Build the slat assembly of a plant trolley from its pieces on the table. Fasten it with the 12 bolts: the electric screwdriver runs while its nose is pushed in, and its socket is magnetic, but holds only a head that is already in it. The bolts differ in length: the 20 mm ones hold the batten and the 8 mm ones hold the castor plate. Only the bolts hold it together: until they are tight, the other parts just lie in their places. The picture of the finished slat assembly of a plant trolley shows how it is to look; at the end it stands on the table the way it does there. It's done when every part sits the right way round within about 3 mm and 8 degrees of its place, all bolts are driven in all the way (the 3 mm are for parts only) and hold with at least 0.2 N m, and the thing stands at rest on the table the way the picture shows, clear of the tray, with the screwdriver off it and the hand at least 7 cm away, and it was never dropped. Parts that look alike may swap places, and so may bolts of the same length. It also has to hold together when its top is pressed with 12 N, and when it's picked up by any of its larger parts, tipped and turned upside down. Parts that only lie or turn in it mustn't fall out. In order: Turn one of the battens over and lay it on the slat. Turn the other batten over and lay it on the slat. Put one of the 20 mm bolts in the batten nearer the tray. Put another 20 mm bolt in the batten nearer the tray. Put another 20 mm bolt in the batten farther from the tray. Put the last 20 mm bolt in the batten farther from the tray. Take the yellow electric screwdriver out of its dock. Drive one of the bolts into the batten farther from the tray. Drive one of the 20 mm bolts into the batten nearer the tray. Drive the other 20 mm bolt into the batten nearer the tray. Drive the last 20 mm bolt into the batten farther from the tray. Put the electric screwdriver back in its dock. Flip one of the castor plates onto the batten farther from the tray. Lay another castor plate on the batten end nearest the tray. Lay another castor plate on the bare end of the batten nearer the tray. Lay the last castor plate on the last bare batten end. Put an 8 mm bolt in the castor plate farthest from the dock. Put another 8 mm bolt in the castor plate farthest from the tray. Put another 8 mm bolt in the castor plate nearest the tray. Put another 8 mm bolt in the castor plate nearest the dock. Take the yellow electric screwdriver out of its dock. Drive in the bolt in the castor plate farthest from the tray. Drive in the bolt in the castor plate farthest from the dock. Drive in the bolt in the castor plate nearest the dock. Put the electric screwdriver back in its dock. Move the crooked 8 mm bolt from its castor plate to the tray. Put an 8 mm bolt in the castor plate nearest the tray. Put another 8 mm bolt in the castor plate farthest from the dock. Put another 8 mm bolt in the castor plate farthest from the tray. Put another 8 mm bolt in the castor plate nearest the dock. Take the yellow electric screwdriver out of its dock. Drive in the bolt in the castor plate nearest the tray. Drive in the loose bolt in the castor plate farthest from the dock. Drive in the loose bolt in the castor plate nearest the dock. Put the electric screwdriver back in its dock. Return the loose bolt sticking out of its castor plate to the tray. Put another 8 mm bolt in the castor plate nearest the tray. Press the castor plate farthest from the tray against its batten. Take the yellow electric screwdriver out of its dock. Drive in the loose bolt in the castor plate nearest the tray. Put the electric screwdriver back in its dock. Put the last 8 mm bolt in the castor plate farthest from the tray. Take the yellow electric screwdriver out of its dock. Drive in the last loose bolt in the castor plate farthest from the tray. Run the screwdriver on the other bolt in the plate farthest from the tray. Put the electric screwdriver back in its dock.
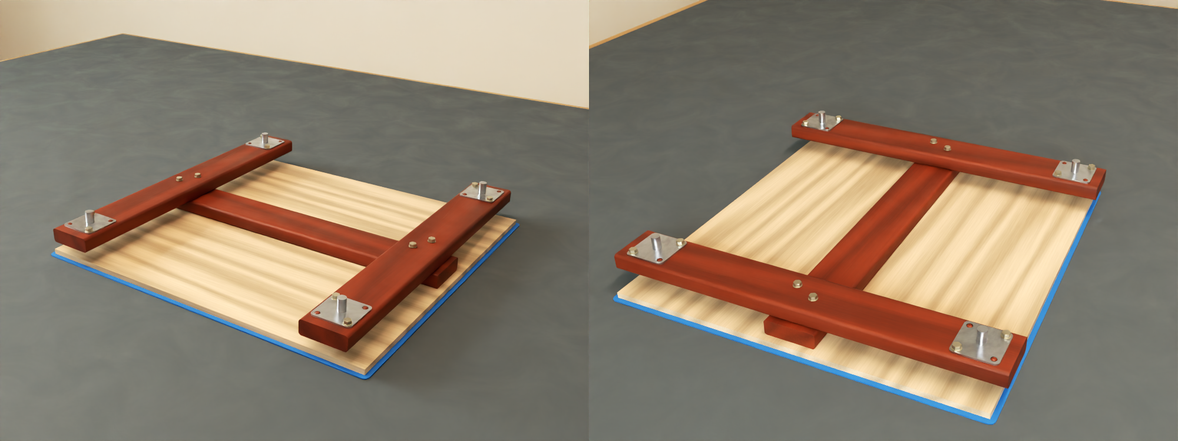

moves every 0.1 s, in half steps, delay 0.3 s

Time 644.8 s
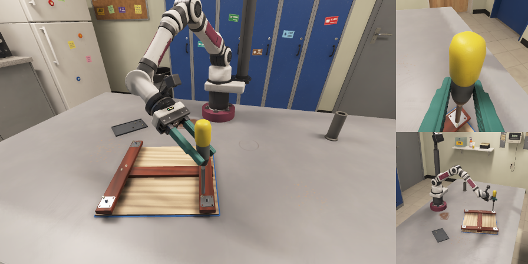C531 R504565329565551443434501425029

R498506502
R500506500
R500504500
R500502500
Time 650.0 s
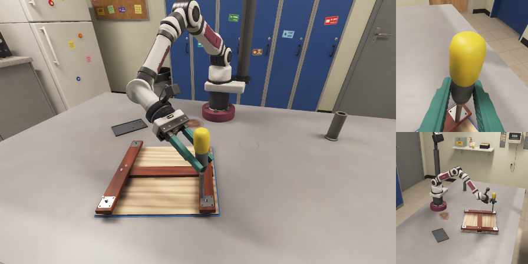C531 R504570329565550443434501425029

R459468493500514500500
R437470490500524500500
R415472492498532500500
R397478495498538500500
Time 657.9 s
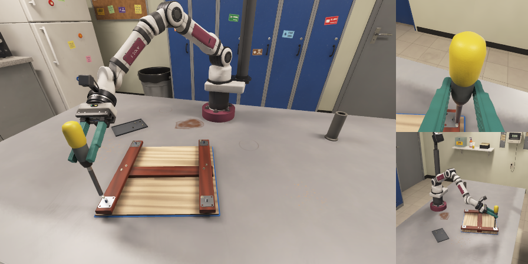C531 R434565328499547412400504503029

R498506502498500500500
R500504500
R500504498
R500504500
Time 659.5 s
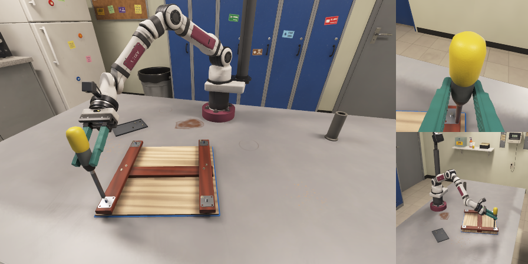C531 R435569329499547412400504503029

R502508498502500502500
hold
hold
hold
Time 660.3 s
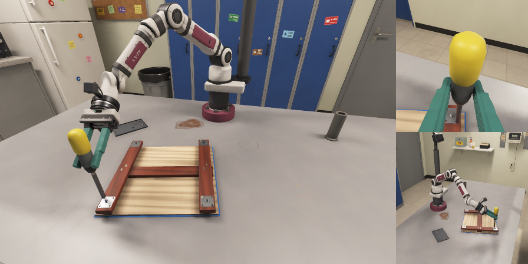C531 R435570328498550413400501504029

hold
hold
R500506502
hold
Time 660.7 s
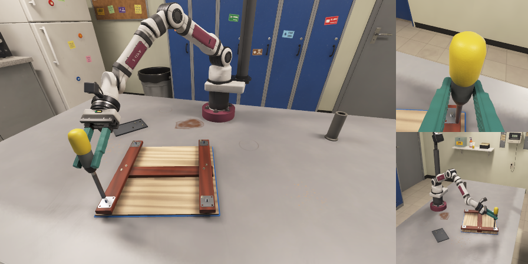C531 R436570328497550413400501504029

hold
R500508500
hold
hold
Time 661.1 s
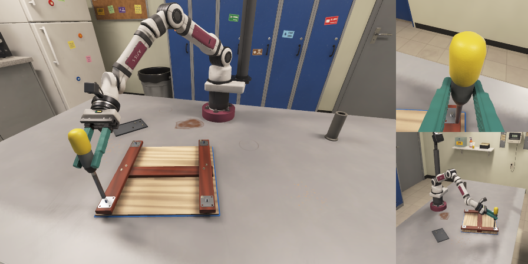C531 R435570328497549413400501504029

hold
hold
hold
hold
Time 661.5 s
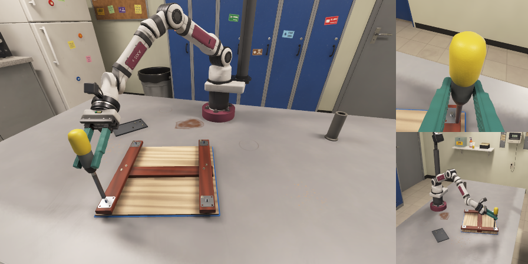C531 R435570328498549413400501504029

R500508500
hold
R500508502
hold
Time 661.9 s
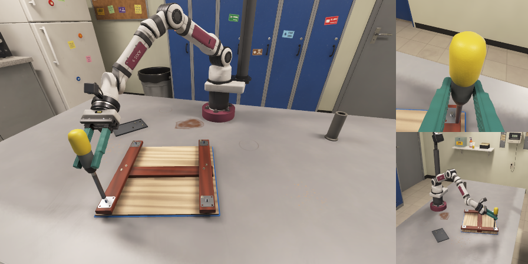C531 R435570328497549413400501504029

hold
hold
hold
hold
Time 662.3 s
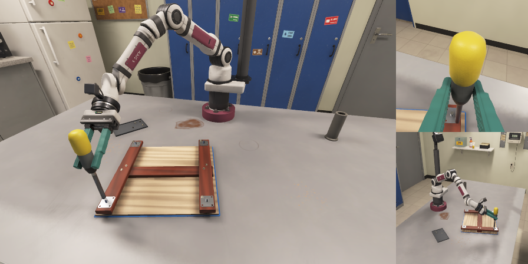C531 R435570328498549413400501503029

hold
hold
hold
hold
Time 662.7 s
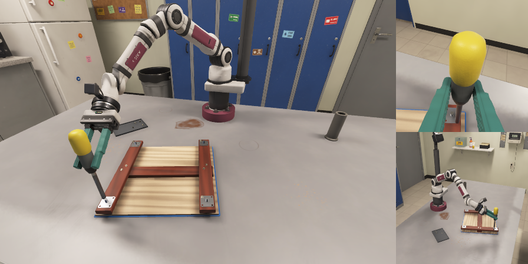C531 R435570328498549413400501503029

hold
hold
hold
hold
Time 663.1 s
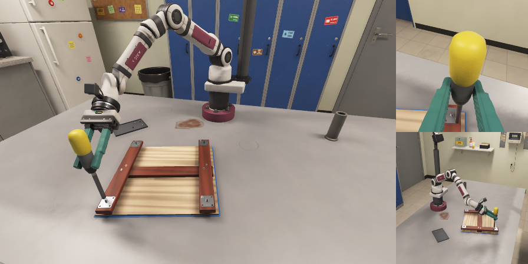C531 R435570328498549413400501503029

R500506500
R498502500
R500496502
R500490504
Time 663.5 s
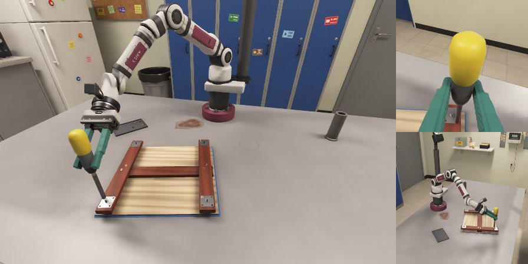C531 R435570328498549413400501503029

R499480518502498502500
R498468534
R496466554
R493468571500496500500
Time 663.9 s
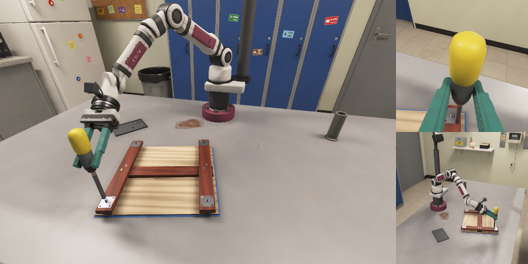C531 R435569329498549413400501503029

R496474588
R499480600502494498500
R499486608502494500500
R502490614502494500500
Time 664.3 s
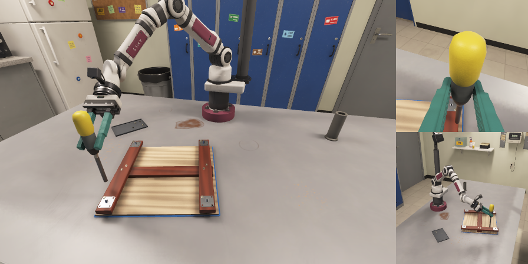C531 R434562342499549413400500502029

R504496614500494498500
R506502610500494498500
R503508602502494500500
R502512592
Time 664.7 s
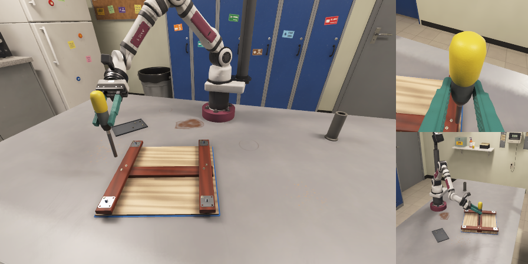C531 R435559365501550413400500499029

R501514572500496498500
R500516552
R500514530
R501510512
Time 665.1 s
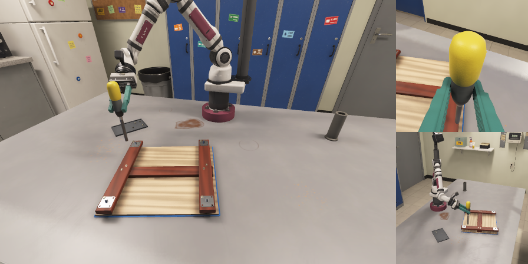C531 R436561386503550413400500496029

R500506504
R500504502
hold
hold
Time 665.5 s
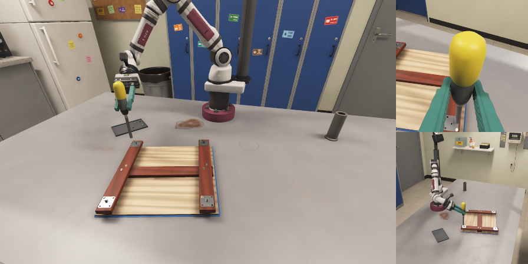C531 R436563391505549413400501495029

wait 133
R500500502498500498500
R496502506496500498500
R493504513492498495500
R491504517487498493500
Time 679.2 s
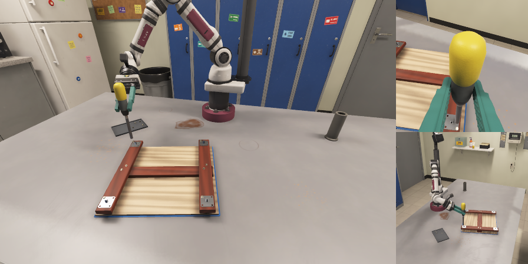C531 R436564392505549413400501495029

R491504521485500491500
R489504521483502491500
R488506523483500491500
R488508523483500491500
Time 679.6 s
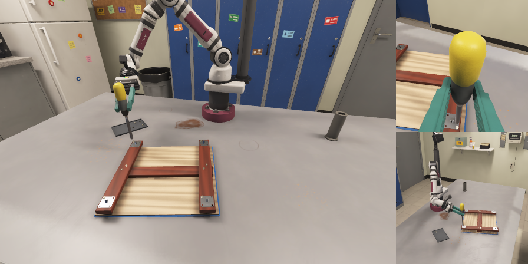C531 R435565394508544411400504494029

R487506521485500491500
R489506521485500493500
R493504519490500495500
R495502510494502496500
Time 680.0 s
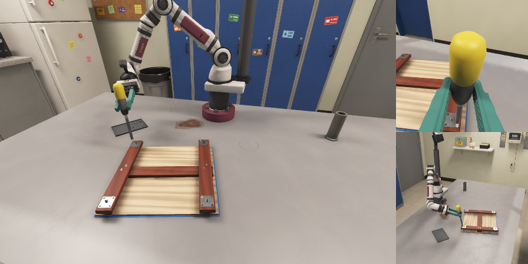C531 R432566399510531405401511493029

R496500504496500496500
R498500502498500498500
hold
hold
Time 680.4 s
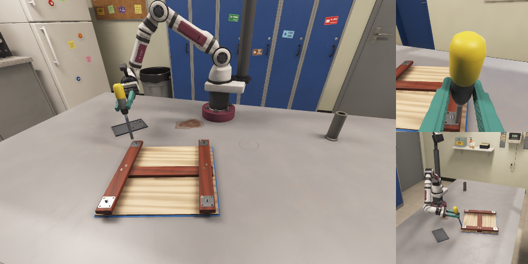C531 R431567402511524404401514493029

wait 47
R500500500
R500502500
R500504500
R502504500
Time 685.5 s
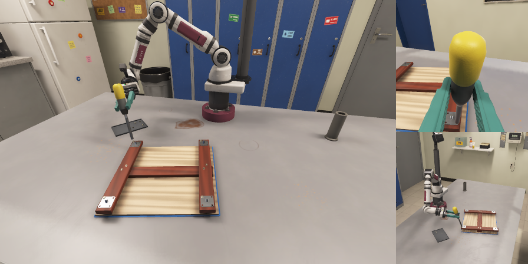C531 R430567402511523403401514493029

hold
R500502500
R500504500
R500504502
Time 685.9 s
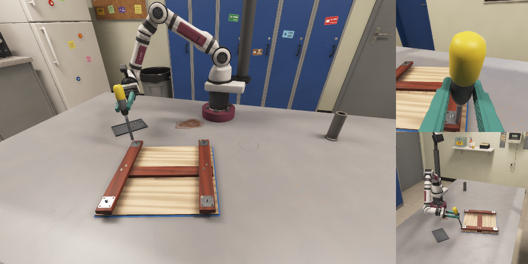C531 R431568402511523403401514493029

R502504502
R502504500
R502506498
R502508498
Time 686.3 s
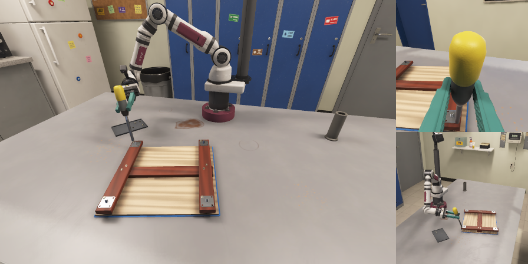C531 R431569403511523403401514493029

R502510498
R502510498
hold
hold
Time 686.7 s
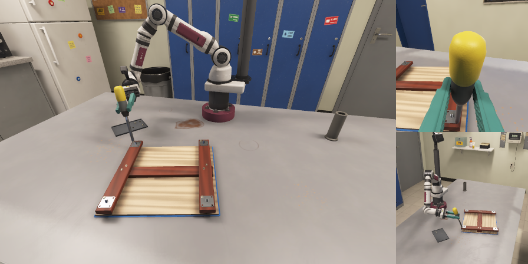C531 R431570402510522403401514493029

hold
R502506498
R502504498
R502500498
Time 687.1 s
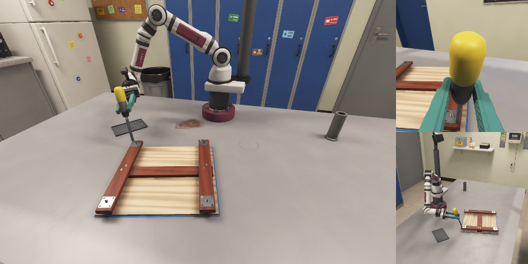C531 R431570402510522403401515493029

R502498498
R500498498
hold
hold
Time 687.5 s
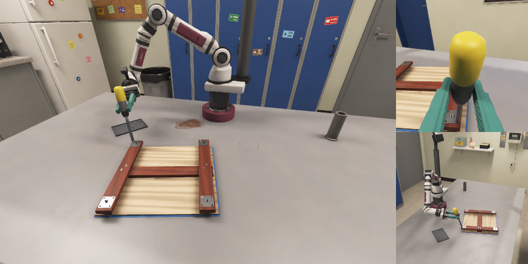C531 R431569402510522403401514493029

R502502500
hold
hold
R500502500
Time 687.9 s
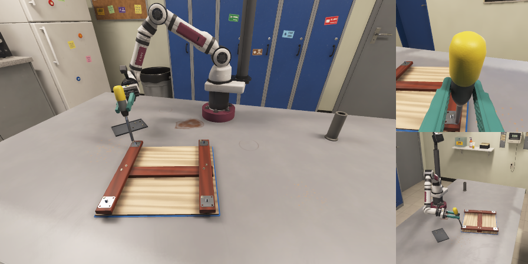C531 R431569402511523403401515493029

hold
hold
hold
hold
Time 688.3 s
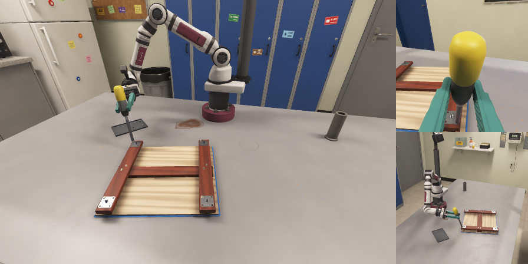C531 R431569402511523403401514493029

hold
hold
hold
hold
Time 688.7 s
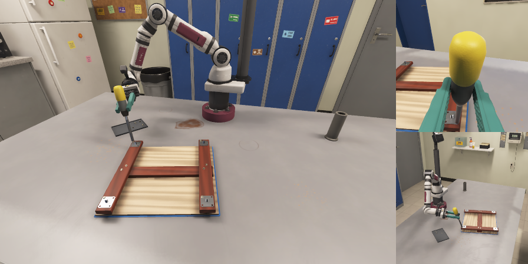C531 R431569402511522403401514493029

hold
hold
hold
hold
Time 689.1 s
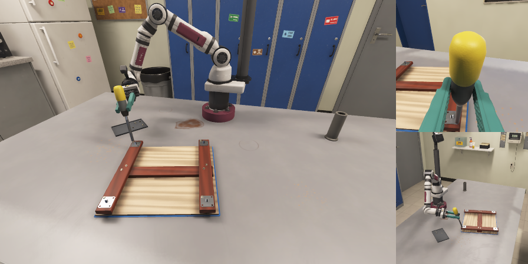C531 R431569402511522403401514493029

hold
hold
hold
hold
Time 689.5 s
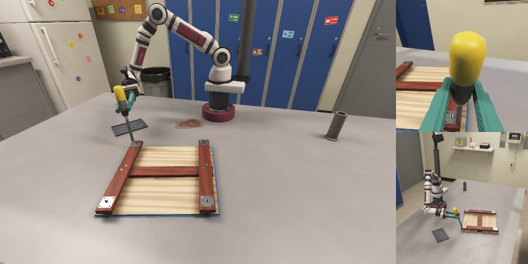C531 R431569402511522403401514493029

hold
hold
hold
hold
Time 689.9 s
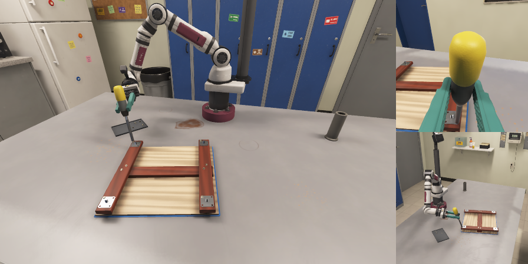C531 R431569402511522403401514493029

hold
hold
hold
hold
